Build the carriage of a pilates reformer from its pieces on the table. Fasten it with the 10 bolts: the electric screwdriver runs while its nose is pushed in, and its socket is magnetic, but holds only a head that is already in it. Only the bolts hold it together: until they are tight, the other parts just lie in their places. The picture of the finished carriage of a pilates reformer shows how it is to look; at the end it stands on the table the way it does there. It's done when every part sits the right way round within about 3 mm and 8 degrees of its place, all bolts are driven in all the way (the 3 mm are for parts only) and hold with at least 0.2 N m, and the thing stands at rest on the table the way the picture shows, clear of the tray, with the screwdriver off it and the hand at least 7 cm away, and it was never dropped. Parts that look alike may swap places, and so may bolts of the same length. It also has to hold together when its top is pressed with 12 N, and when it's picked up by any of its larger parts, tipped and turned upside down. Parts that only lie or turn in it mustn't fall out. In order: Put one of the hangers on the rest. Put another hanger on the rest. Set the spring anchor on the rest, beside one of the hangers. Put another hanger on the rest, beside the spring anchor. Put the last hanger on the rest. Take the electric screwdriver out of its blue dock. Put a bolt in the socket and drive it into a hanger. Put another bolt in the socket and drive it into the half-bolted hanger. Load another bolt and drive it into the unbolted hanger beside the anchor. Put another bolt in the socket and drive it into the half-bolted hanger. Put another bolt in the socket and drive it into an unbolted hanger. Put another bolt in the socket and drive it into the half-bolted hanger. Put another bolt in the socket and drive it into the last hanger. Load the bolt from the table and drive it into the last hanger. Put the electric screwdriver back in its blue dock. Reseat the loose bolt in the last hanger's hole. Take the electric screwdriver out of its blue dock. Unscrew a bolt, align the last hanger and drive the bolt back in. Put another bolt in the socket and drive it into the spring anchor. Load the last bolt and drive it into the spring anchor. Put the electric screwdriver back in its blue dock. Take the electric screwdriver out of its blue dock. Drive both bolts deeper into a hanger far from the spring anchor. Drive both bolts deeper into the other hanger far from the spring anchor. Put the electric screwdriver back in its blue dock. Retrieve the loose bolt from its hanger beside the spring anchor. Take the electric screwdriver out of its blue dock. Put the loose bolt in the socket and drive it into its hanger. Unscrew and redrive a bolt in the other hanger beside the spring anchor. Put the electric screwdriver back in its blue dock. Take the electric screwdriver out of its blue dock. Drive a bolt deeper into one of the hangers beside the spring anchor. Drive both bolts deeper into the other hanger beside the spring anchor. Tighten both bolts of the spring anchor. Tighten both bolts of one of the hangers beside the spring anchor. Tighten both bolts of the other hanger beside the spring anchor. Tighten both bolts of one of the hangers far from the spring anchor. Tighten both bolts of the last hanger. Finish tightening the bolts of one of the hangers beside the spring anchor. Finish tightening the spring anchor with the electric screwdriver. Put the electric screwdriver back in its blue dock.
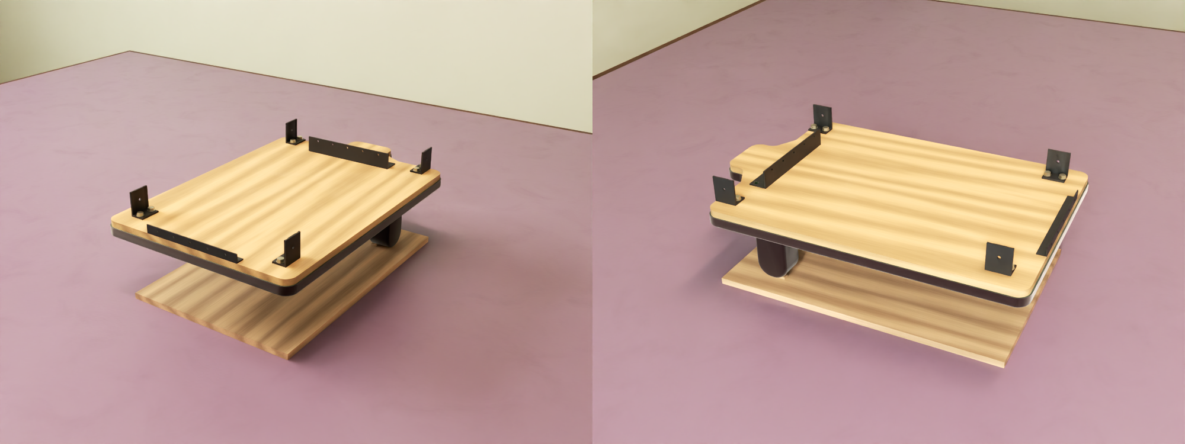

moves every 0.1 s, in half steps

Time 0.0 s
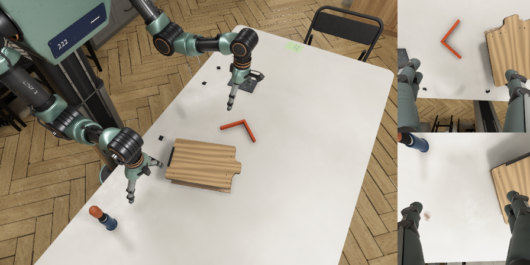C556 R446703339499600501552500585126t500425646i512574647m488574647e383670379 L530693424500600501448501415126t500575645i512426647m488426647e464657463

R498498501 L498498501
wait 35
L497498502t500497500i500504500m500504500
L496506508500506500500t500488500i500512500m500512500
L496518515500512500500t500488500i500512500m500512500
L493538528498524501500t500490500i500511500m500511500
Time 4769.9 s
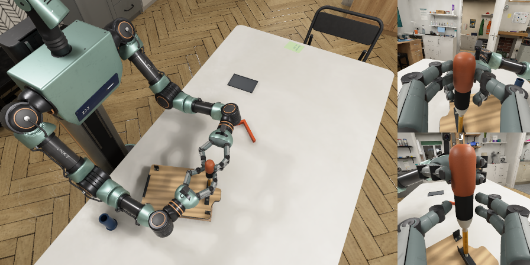C556 R499719352566501575575500434035t500473645i512525647m488525646e392724349 L501707355464500407407497536028t500523644i512478646m488478646e455721450

R498498501t500504500i500495500m500495500
Ri500495500m500495500
Rt500504501i500495500m500495500
Rt500504501i500500499m500499500
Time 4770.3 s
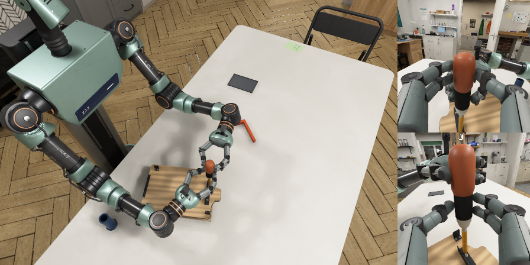C556 R499719352566501575575501434027t500477646i512521647m488521647e392724349 L501707355464500407407497536028t500523644i512478646m488478646e455721450

Rt500499500i500499500m500499500
Rt500512495i500489496m500490496
Rt500524489i500479493m500479492
Rt500532483i500472488m500473488
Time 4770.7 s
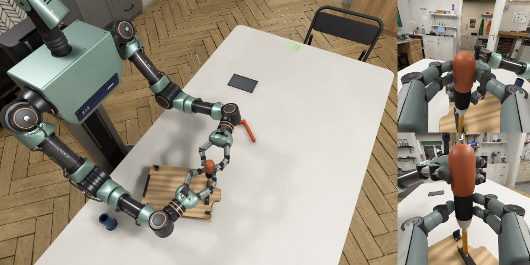C556 R499719352566501575575501434023t500479645i512520646m488519646e392724349 L501707355464500407407497536028t500523644i512478646m488478646e455721450

hold
Rm500474489
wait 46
R497498500m500473488 L498498501
R497500500 L500500500
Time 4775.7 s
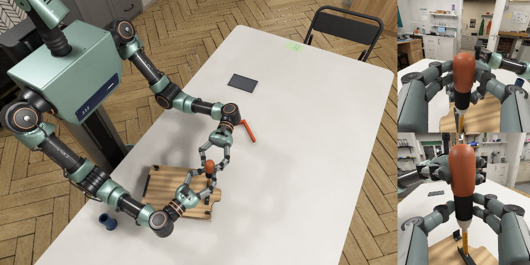C556 R499719352566501575575501434023t500480644i512520646m488519646e392724349 L501707355464500407407497536028t500523644i512478646m488478646e455721450

R497502500 L500502500
L500502503499500498500
R498502501 L498502504
L500502503
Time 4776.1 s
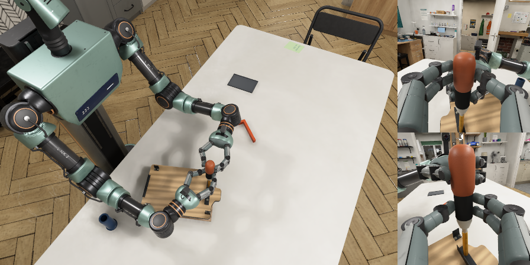C556 R499720352566501575575501434023t500480644i512520646m488519646e392724349 L502708355464500407407497536028t500523644i512478646m488478646e455721450

R496502501 L500502503
hold
R496502501 L497502502
R497502502 L497502502
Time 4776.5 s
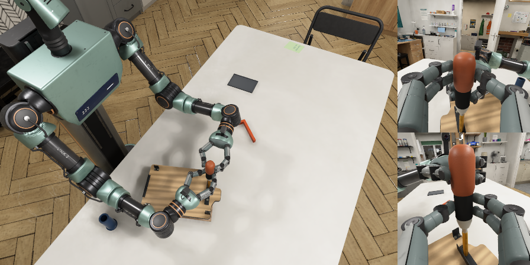C556 R499721352566501575575501434023t500480644i512520646m488519646e392724349 L502709355464500407407497536028t500523644i512478646m488478646e455721450

R497504502 L498506501
R498508501 L498508501
R498512501i500473488 L500512503
R498512501 L500512503
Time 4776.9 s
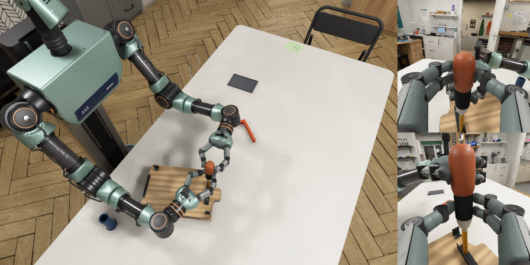C556 R499722352566501575575500434023t500480644i512520646m488519646e392723349 L501710355464500407407498536028t500523644i512478646m488478646e455721450

Li500527489
R496506498 L500506500
R496502498 L502502499i500526489
R497498500 L499498498
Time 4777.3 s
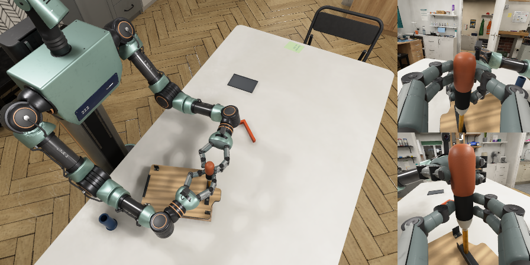C556 R499722352566501575575501434022t500480644i512520646m488520646e392724349 L501710355464500407407498536028t500524645i512479646m488479646e455721450

R497494500t500529485 L498494501
R498494501i500472487 Lt500467484
L498496504
hold
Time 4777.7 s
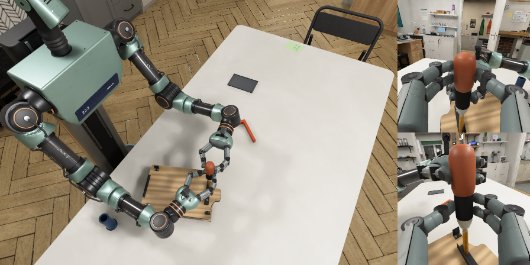C556 R499722352566501575575501434022t500481644i512520646m488520646e392724349 L502710355464500407407497536028t500524645i512479646m488479646e455721450

hold
hold
L498498501
hold
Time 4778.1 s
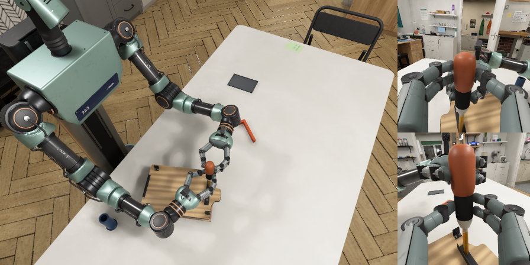C556 R499722352566501575575501434022t500480644i512520646m488520646e392724349 L501709355464500407407498536028t500524645i512479646m488479646e455721450

Lm500525490
hold
R498498501500496500500t500517493i500484494m500484494 L497498502500498500500
R498498501500490500500t500502500i500498500m500498500 L497498502500490500500
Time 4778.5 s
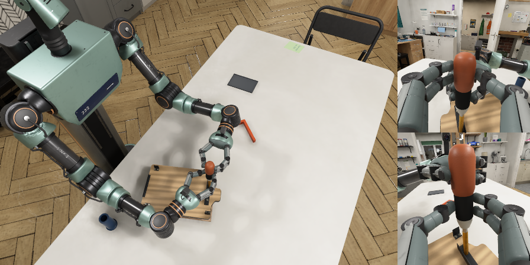C556 R499722352566501575575501434023t500480644i512520646m488520646e392723349 L501709355464500407407498536028t500524645i512479646m488479646e455721450

R500496500500488500500t500499500i500501500m500501500 L497496502500488500500
Rt500498500i500503500m500503500 L497496502
Rt500497500i500503500m500503500
Rt500493500i500508500m500508500 L498494501
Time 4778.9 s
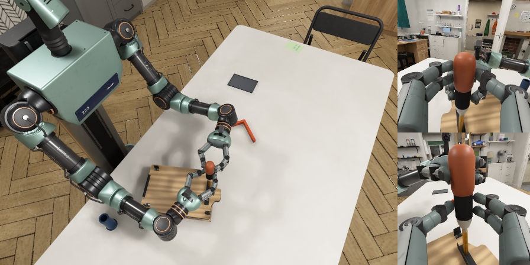C556 R499721352562501579579501438029t500477644i512523647m488523647e395721347 L501709355470500405405497530028t500523645i512479646m488479646e452723451

R498494501t500491501
Rt500494501 L498492501
R497494502
R497494502 L498490501
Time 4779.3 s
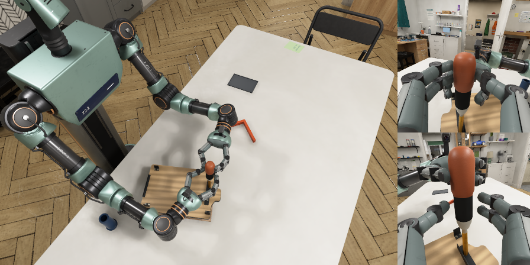C556 R499721352562501579579501438043t500469645i512530647m488529647e395721347 L502709355469500405405497531028t500523645i512479646m488479646e452723451

R497494502 L497488502
R497492502
R497492502 L497494502
R496492501500504500500 L498492501500504500500
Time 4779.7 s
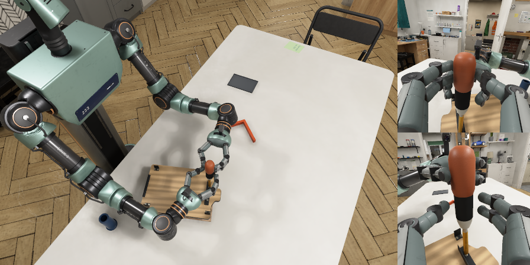C556 R499720352562501579579501438044t500469646i512530647m488529647e395721347 L501708355469500405405497531028t500523645i512479646m488479646e452723451

R497492500500508500500 L500490500500508500500
R497492500500510500500 L501490502500508500500
R497492502 L500492503500506500500
R497494502500504500500
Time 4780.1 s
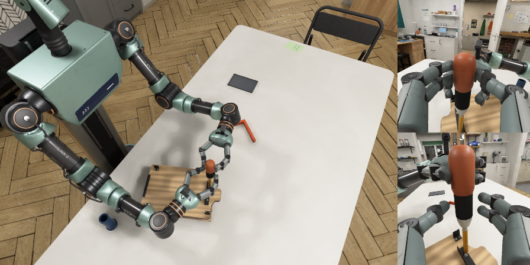C556 R499719352566501575575501434044t500469646i512530647m488529647e392723349 L502706355465500406406497535028t500523645i512479646m488479646e455721450

L498496501500502500500
R498498501
hold
hold
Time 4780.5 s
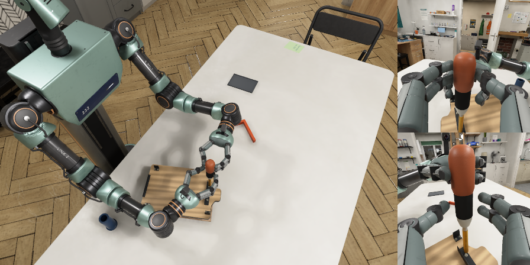C556 R499719352566501575575501434044t500469646i512530647m488529647e392723349 L502706355464500407407497536028t500523645i512479646m488479646e456721450

hold
hold
L496496501
hold
hold
hold
hold
hold
hold
hold
hold
hold
hold
hold
hold
hold
Lt500467484
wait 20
Lt500467483
hold
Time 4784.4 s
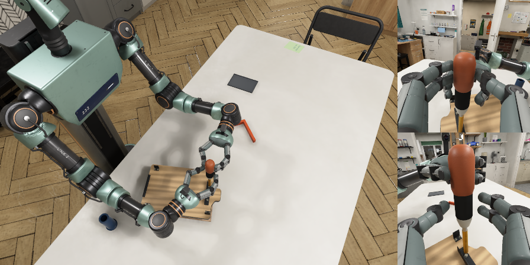C556 R499719352566501575575501434044t500469646i512530647m488529647e392723349 L502706355464500407407497536028t500523645i512479646m488478646e455721450

hold
Lt500468484
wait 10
R498498504
hold
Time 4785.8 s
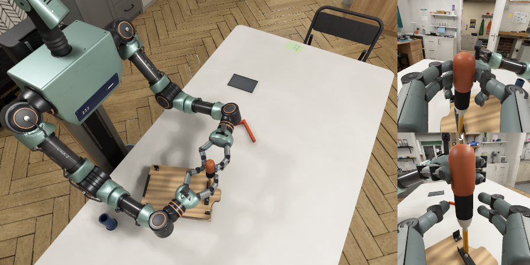C556 R499719352566501575575501434044t500469646i512530647m488529647e392723349 L502706355464500407407497536027t500523644i512478646m488478646e455721450

R496498505t500501500i500499500m500499500
R498498504t500505500i500495500m500495500 L498498501
R500500503 L498500501
Rt500505500i500495500m500494500
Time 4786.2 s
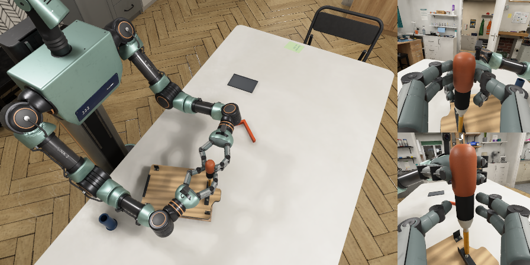C556 R499719352566501575575501434035t500473645i512526647m488526647e392724349 L502707355464500407407497536027t500523644i512478646m488478646e456721450

Rt500505500i500494500m500494500 L498498501
Rt500505500i500495500m500495500
Rt500505500i500494500m500494500
Rt500505500i500499500m500500499
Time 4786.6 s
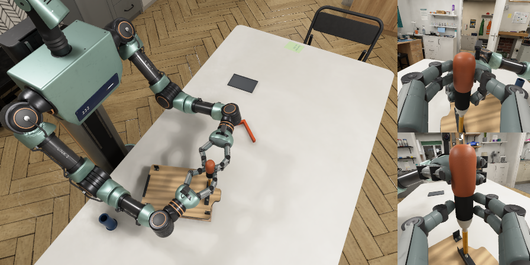C556 R499719352566501575575501434027t500478646i512522647m488521647e392724349 L502707355464500407407497536028t500523644i512478646m488478646e456721450

Rt500501499i500498499m500498499
Rt500514494i500488495m500487495
Rt500526487i500477491m500477491
Rt500532483i500472488m500472488
hold
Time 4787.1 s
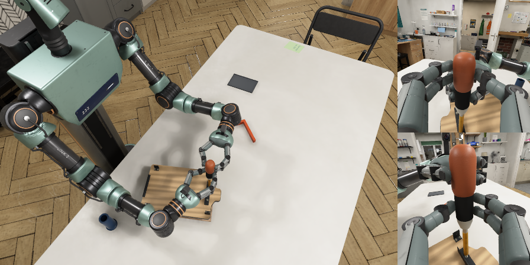C556 R499719352566501575575501434023t500481644i512521646m488520646e392724349 L502707355464500407407497536028t500523644i512478646m488478646e455721450

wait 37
Lm500526489
hold
hold
hold
hold
hold
hold
hold
hold
hold
R497498500 L498498501
R497500500 L497500502
L497502502t500469485
R496502501 L497502502
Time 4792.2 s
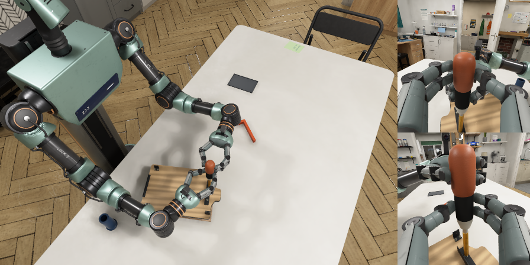C556 R499720352566501575575501434023t500481644i512520646m488520646e392724349 L502707355464500407407497536028t500523644i512478646m488478646e455721450

R496502501 L498502504
R497502500 L498502504
R498502501 L500502503
R498502501 L500502503
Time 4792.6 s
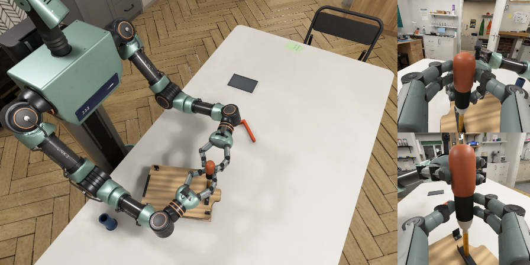C556 R499721352566501575575501434023t500481644i512520646m488520646e392724349 L502708355464500407407497536028t500523644i512478646m488478646e455721450

R498502501 L500502503
L497502502
R497502502 L497504502
R498506501 L498508501
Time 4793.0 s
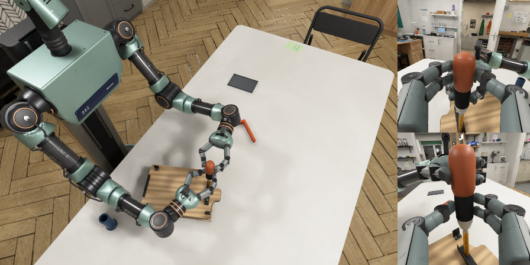C556 R499721352566501575575501434023t500481644i512520646m488520646e392724349 L501709355464500407407497536028t500523644i512478646m488478646e455721450

R498510501 L500512500
R498510501 L500512500
R498510501 L498510501
R499506498m500474489
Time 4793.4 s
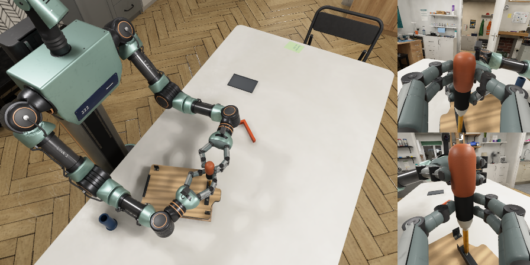C556 R499722352566501575575500434023t500481644i512520646m488520646e392723350 L501710355464499407407498536028t500523644i512478646m488478646e455721450

R498504497 L500504500
R497500500 L500500500
R497496500 L498496501
R498494501t500529485i500472487m500472487 L500494503t500467484m500525490
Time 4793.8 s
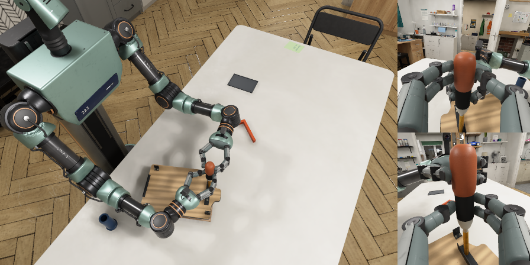C556 R499722352566501575575501434022t500482644i512521647m488521647e392724349 L502710355464500407407497536028t500524645i512479646m488479646e455721450

hold
hold
hold
R497498500m500472488
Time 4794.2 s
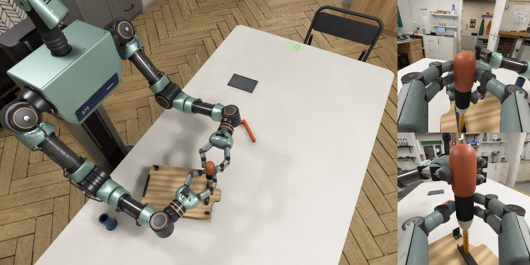C556 R499722352566501575575501434022t500481644i512521646m488520646e392724349 L502709355464500407407497536028t500524645i512479646m488479646e455721450

hold
hold
hold
hold
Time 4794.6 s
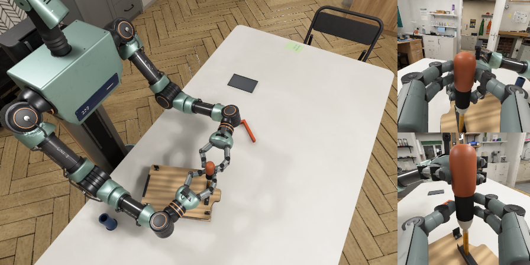C556 R499722352566501575575501434022t500481644i512521646m488520646e392724349 L502709355464500407407497536028t500524645i512479646m488479646e455721450

hold
R498500501 L497502502
R498504501 L498504501
R498508501 L498508501
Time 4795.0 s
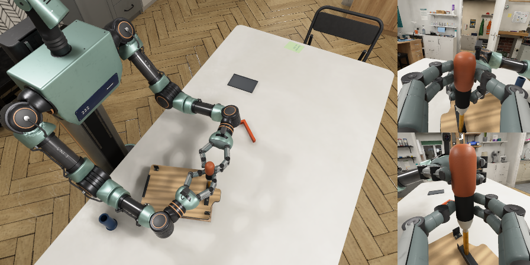C556 R499722352566501575575501434022t500481644i512521646m488520646e392724349 L502710355464500407407497536027t500523645i512479646m488479646e455721450

R498508501 L498508501
hold
L500502500t500467483i500525490
R501498502t500528486m500472487 L500498500
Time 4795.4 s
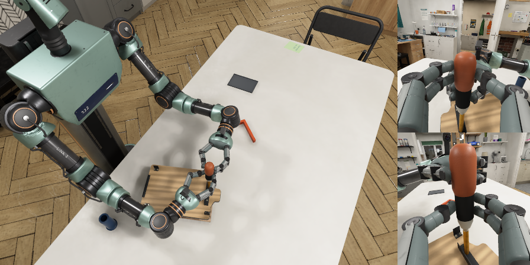C556 R498723352566501575575501434022t500482644i512521647m488521647e392723349 L501710355464500407407498536027t500524645i512480645m488480645e455721450

R501494502 L501494502i500524491m500524491
Ri500471487
R500496503 L498496501
Ri500472487 L498496501i500525490m500525490
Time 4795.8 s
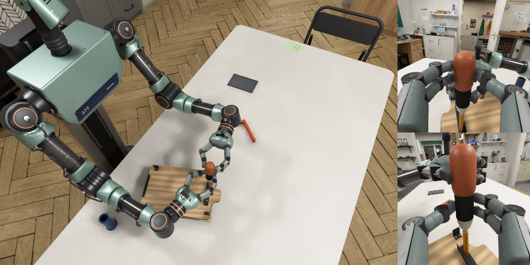C556 R499722352566501575575501434022t500481644i512521646m488520646e392724349 L502710355464500407407497536027t500523645i512479646m488479646e455721450

Lt500468484
hold
hold
hold
